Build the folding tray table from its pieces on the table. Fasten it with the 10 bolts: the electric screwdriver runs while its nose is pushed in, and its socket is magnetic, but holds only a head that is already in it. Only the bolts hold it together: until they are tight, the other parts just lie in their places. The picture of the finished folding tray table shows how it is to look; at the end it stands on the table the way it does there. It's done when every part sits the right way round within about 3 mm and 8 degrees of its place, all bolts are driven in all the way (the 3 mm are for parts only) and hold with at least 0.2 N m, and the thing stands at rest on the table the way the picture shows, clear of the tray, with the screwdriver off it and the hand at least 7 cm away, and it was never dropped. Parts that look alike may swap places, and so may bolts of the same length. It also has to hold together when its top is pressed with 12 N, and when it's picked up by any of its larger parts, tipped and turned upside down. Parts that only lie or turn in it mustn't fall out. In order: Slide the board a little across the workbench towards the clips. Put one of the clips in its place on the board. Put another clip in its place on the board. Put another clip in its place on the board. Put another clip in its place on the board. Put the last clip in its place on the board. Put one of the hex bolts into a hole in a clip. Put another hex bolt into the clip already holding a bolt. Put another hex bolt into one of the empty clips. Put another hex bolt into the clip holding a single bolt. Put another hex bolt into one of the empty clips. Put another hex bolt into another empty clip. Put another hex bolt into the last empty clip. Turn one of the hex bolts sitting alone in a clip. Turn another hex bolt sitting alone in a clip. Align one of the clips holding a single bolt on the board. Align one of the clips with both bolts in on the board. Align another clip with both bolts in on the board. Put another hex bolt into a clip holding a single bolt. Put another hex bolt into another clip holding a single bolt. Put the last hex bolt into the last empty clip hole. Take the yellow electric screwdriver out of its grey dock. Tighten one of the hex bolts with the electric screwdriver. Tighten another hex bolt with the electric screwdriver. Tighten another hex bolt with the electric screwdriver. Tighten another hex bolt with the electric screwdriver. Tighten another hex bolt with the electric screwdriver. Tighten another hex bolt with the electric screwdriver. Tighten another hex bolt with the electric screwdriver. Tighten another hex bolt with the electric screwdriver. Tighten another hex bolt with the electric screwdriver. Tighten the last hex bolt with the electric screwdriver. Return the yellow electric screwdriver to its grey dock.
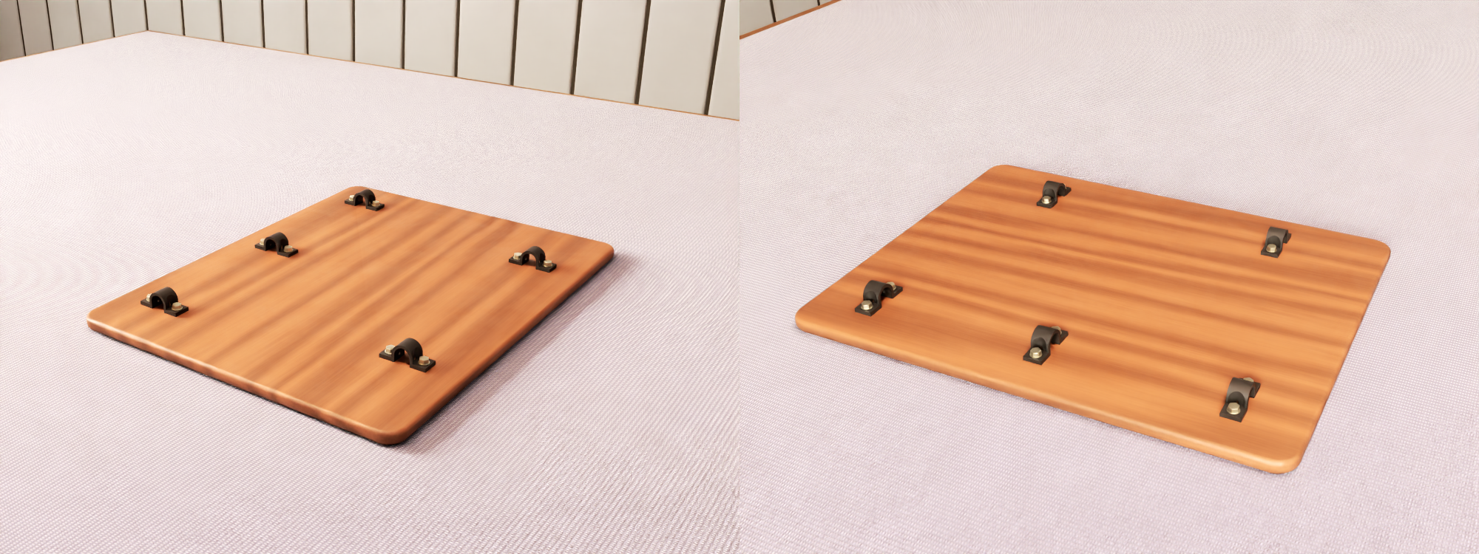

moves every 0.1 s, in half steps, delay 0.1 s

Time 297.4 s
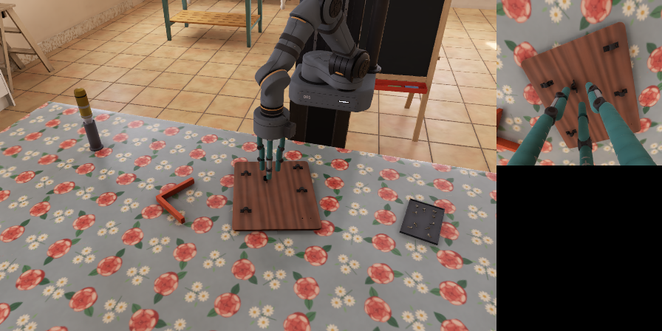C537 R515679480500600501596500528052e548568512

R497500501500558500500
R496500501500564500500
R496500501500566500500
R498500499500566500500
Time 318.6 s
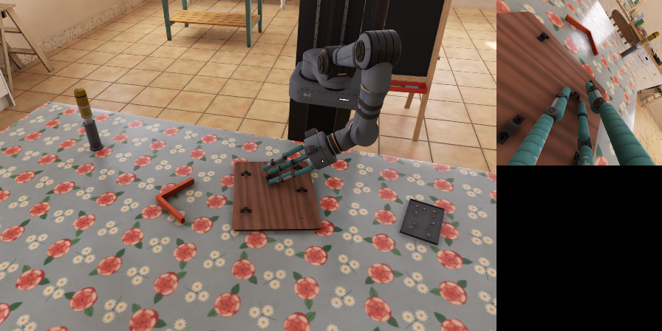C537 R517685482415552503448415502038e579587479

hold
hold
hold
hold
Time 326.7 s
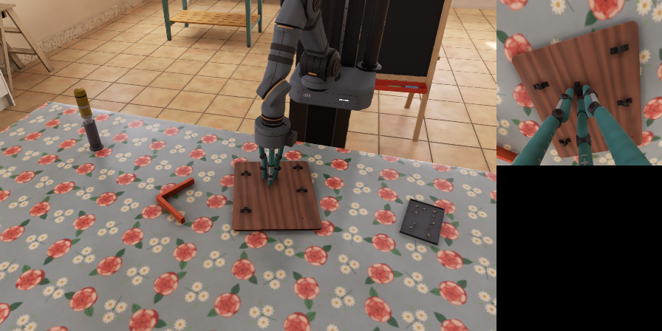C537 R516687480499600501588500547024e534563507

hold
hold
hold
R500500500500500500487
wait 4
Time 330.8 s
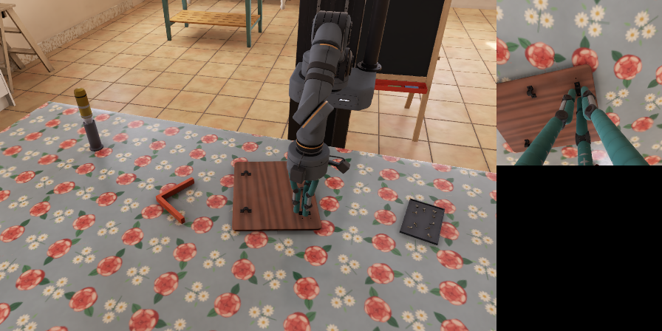C537 R535683439500600501551501414014e550579487

hold
hold
hold
hold
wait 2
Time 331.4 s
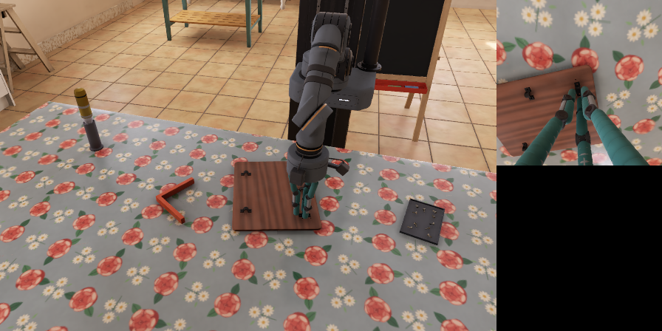C537 R536683439500600500551500414014e551579487

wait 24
R504508501
R510516503499500502500
R511516504
R508508502
hold
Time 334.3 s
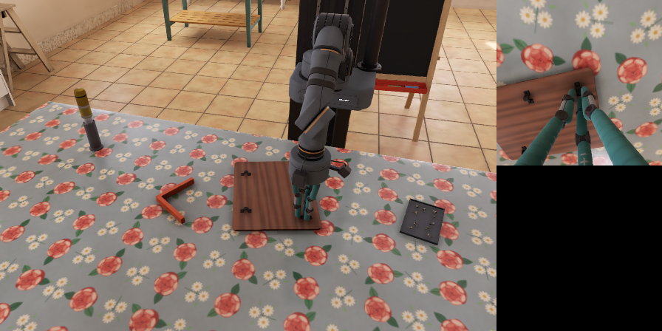C537 R537686440499600500551501414014e552579486

hold
hold
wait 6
R500502500
hold
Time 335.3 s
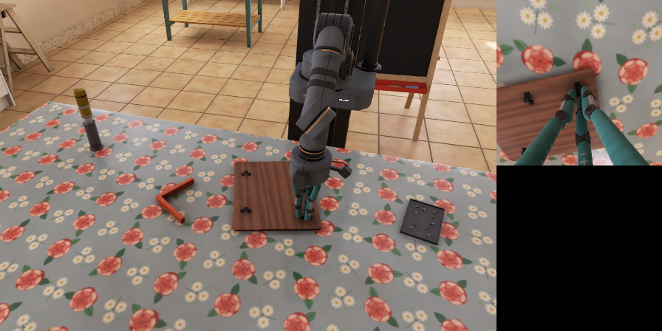C537 R537686440499600500551501414014e552579486

R500502500
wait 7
R500502500
hold
hold
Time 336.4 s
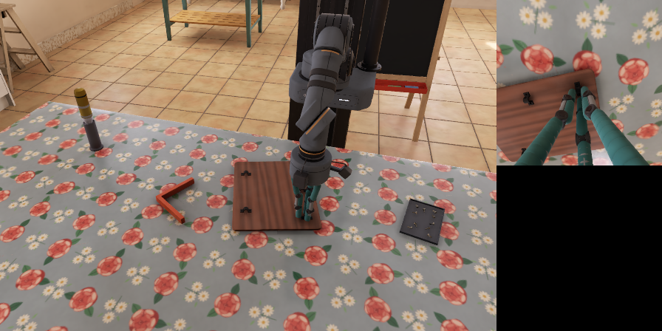C537 R537687440499600500551501414014e552579486

R500502500
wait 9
R500502500500500500515
R500502500500500500510
hold
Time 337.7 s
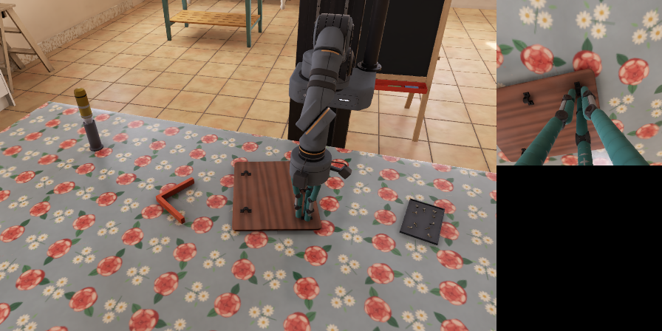C537 R537687440499600500551501414021e552579486

hold
hold
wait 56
R500498500
R500488500
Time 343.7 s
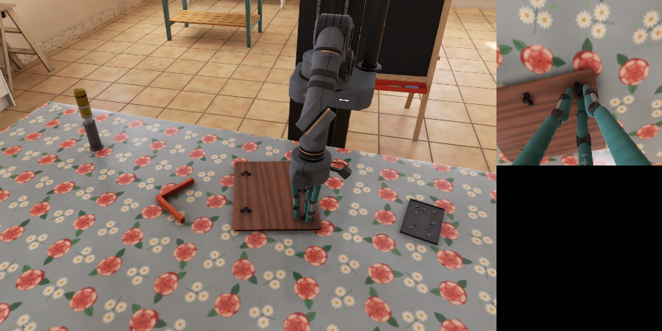C537 R537687440499600500551501414024e552579486

R504476501
R526466504500502500500
R553464506500506500490
R573474506500510500500e554486515
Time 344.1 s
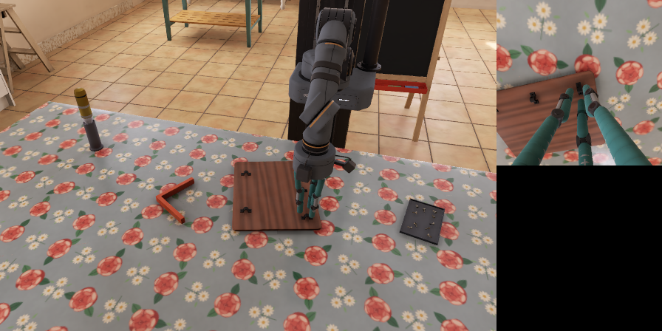C537 R545680441499600499549500413020e556575489

R586488506502512501500
R599496506502512501500
R604500503500512500500
R602500503501512498500
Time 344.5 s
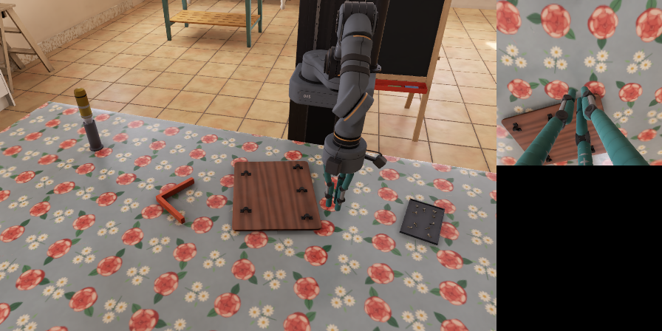C537 R563679442499600500541500409014e570573491

R601500505501512498500
R603498505500512500500
R610498505500512500500
R610500505500512500500
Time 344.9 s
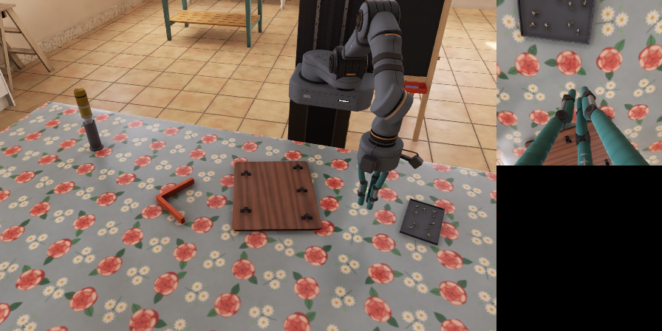C537 R589678443499600500532500405014e584573493

R601502505501510498500
R583500503501508498500
R564498503501508498500
R545498504500506500500
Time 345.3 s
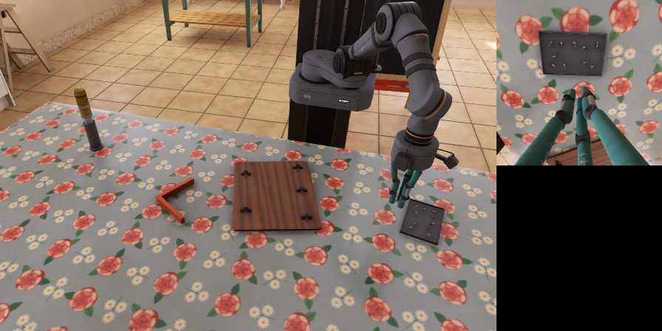C537 R605678444499600500525500403014e595575494

R530498503
R516498503
hold
R498500499
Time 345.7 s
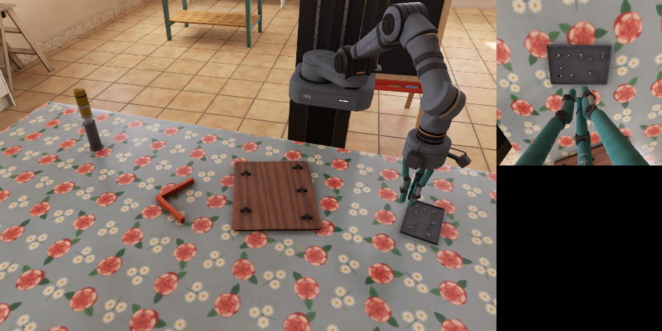C537 R609678444499600500525500403014e598575494

hold
hold
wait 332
R501500498500498500500
R501500498500488500500
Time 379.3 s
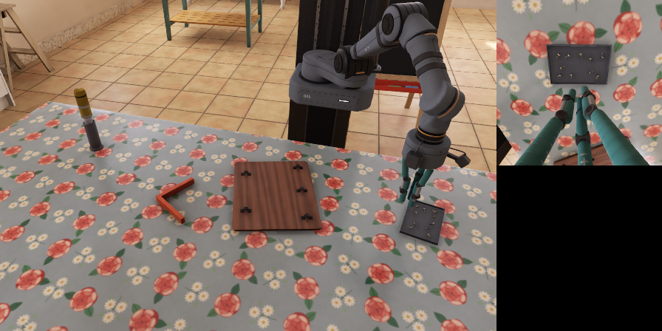C537 R608678444499600500525500403014e597576494

R501500496500474500500
R504500495500458500500
R504502493500446500500
R504504493501436498500
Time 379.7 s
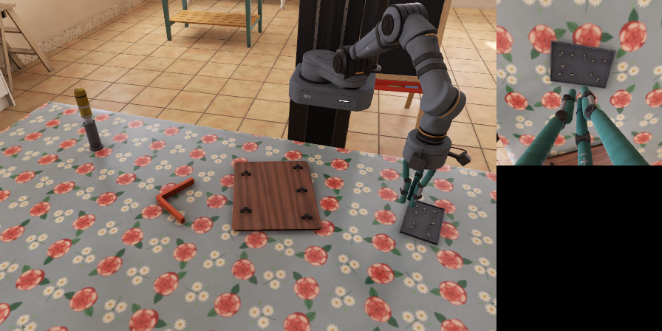C537 R609678443499600500552501414014e597576493

R504504493501432498500
R504504493500430500500
R504506493500430500500
R503506490500430500500
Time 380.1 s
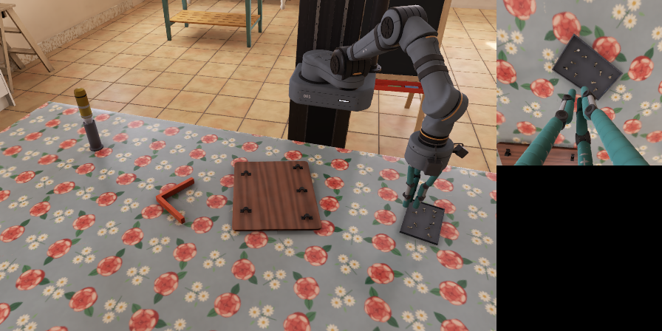C537 R610679442499600500584501446014e596577491

R504504489499430497500
R505504491501430498500
R504504493500430500500
R504504493500430500500
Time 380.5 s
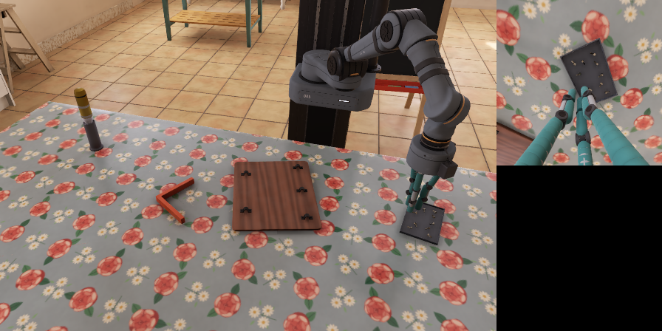C537 R611680440499600500600501496014e596579489

R502504492500428500500
R502504492500428500500
R502506492500430500500
R504506493501430498500
